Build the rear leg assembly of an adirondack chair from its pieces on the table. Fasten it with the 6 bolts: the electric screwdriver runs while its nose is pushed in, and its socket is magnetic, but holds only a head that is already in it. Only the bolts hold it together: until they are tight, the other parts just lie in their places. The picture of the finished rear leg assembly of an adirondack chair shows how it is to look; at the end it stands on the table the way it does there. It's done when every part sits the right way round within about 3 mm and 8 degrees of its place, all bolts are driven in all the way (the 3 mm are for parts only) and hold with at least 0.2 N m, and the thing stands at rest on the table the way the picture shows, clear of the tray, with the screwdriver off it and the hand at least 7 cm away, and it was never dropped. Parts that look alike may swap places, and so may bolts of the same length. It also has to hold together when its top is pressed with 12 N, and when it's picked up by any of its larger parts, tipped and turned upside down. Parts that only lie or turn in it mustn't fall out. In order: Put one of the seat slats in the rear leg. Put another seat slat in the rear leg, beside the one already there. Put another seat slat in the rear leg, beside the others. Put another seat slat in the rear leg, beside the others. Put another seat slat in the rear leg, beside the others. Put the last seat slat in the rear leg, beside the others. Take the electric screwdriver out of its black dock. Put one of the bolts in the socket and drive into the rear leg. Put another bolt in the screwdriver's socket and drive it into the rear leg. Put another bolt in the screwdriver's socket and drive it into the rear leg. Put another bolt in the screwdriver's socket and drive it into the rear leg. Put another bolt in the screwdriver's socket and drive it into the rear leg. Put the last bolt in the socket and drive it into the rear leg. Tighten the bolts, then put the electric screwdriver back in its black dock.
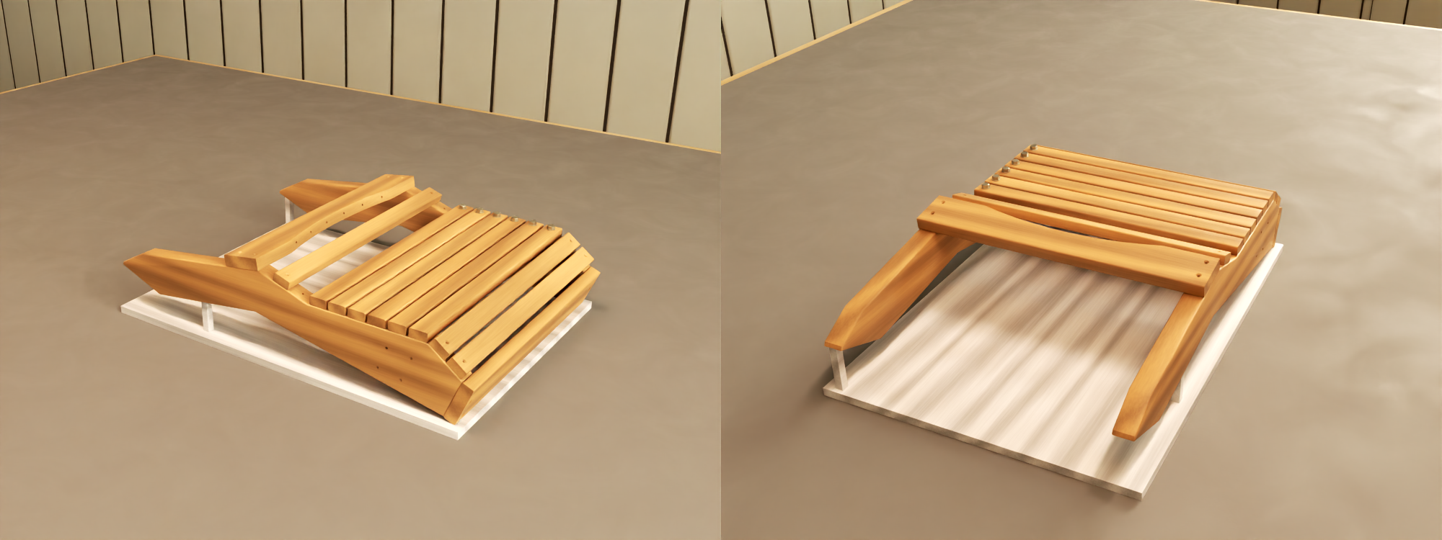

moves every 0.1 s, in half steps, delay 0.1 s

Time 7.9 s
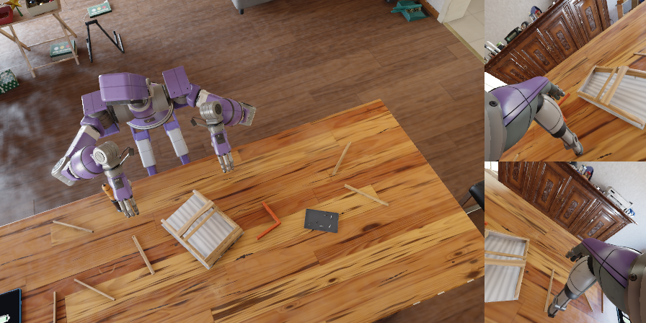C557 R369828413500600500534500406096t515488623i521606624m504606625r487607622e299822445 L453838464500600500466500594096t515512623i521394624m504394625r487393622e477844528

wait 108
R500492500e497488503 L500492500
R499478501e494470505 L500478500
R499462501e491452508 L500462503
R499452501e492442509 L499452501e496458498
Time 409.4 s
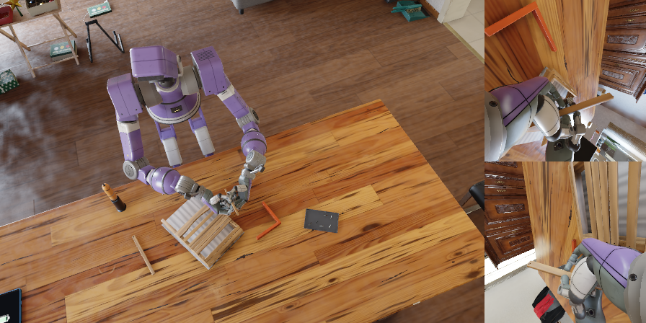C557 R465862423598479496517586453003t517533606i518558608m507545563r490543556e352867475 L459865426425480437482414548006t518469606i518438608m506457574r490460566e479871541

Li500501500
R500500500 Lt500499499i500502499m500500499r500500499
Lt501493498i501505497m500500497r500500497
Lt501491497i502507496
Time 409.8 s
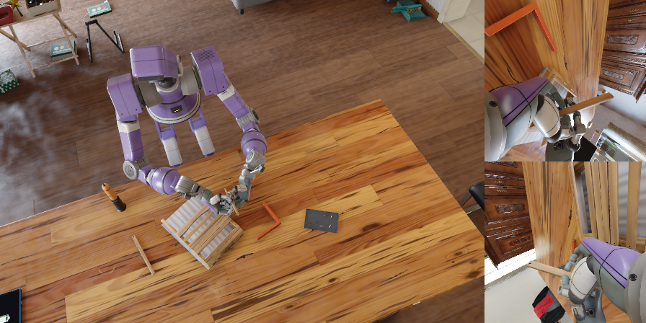C557 R465862423598479496517586453003t518533606i518558608m507545563r490543556e352867475 L459865426425480437482414548006t518469606i518440607m506457574r490460565e479871541

Li501506497m500500497r500500497
Lt501493497i501506498m500500497r500500497
Lm500500497
Lm500500497r500500497
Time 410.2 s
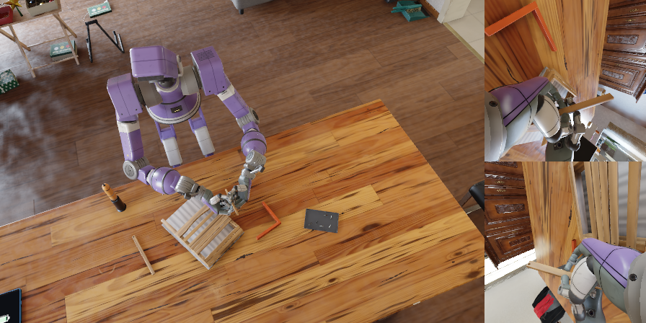C557 R465862423598479496517586453003t517533606i518558608m507545563r490543556e352867475 L459865426425480437482414548002t518466606i519442607m506457570r490460561e479871541

Lt500494497i501506497m500500497r500499497
Lm500500497
L500500500i501507497m500500497r500499498
Rt501504498i501495497 Lm500500497r500499498
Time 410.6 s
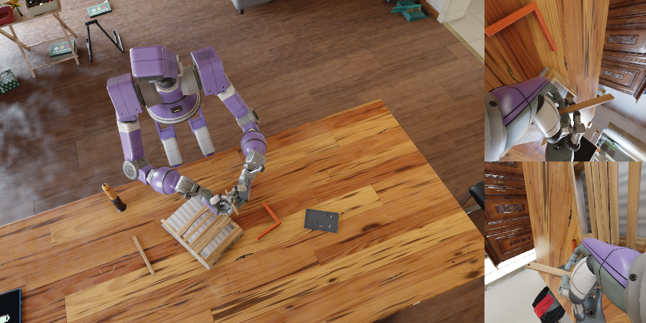C557 R465862423598479496517586453003t517533606i518558608m507545563r490543556e352867475 L459865426425480437482414548001t518466606i519442607m506457565r490459558e479871541

Rt500501499i500498499 Lm500499498
Rt500499500i500501500 Lr500499499
Rt500498500 Lm500498499r500499499
Rt500497501i500502500
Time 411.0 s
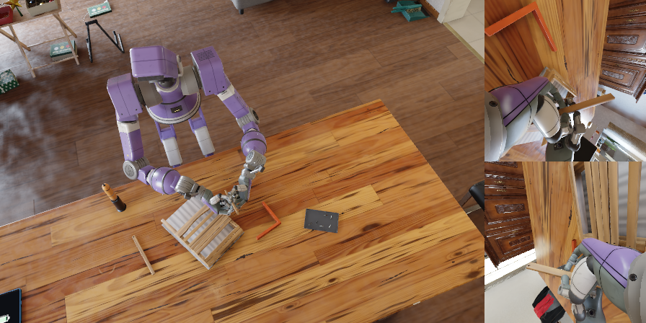C557 R465862423598479496517586453004t517533606i518559608m507545563r490543556e352867475 L459865426425480437482414548002t518466606i519442607m506456563r490458556e479871541

Rt500497500i500503500
Rt500494501i499507500m500500502r500499502
Rt500496500i499507500m500499506r500499505
Rt500498500i499505500r500497506
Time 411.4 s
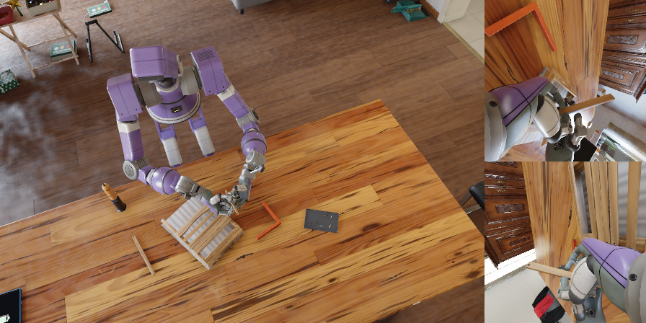C557 R465862423598479496517586453012t517527607i518565608m507544565r490542558e352867475 L459865426425480437482414548002t518466606i519442607m506455563r490457556e479871541

Rm500500506r500498506
Rm499500506r500499505
Rr500500504
hold
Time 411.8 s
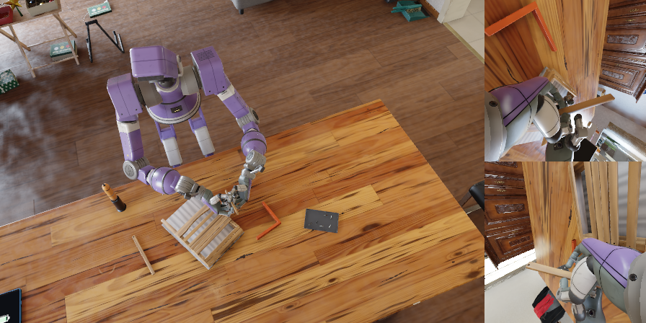C557 R465862423598479496517586453013t517527607i517567608m506544572r490540564e352867475 L459865426425480437482414548002t518466606i519442607m506455563r490457556e479871541

Li501507496
Rm500500501
hold
Lt501494498
hold
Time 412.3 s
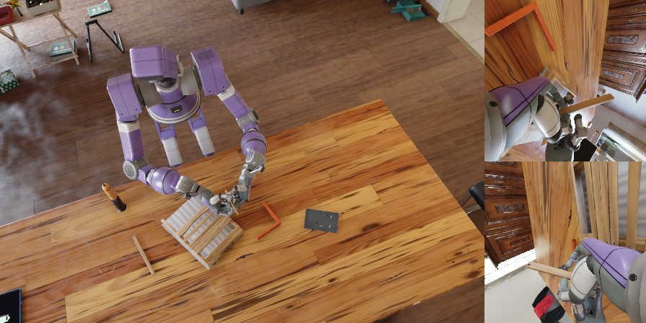C557 R465862423598479496517586453013t517527607i517567608m506543574r490540566e352867475 L459865426425480437482414548002t518466606i519442607m506455563r490457556e479871541

hold
Lt501494497
hold
hold
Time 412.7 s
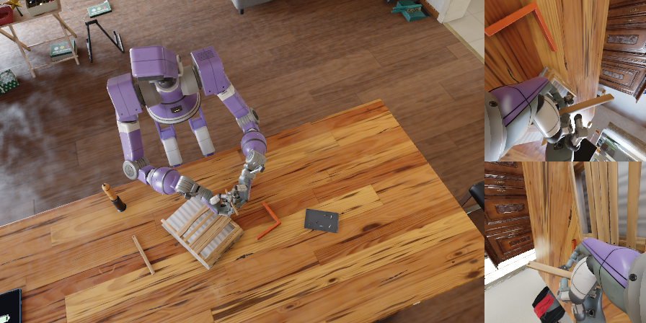C557 R465862423598479496517586453013t517527607i517567608m506543574r490540566e352867475 L459865426425480437482414548003t518466606i519442607m506455563r490457556e479871541

hold
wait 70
R495500497 L507500505
R485500492 L515500508
R471498488 L523502511499502499500
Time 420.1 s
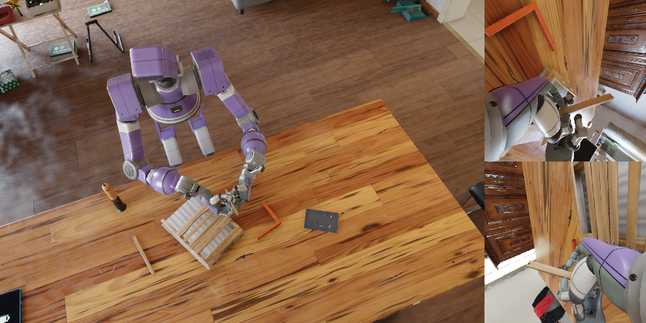C557 R465862423598479496517586453013t517527607i517567608m506543574r490540566e352867475 L460865426425480437483414548003t518466606i519442607m506455563r490457556e480871541

R457496488e458490489 L525504513500502494500
R446490503494496502500 L522510518504502486500
R438480523490492506500 L514516522506502476500
R436470552485488510500 L510520526507502469500
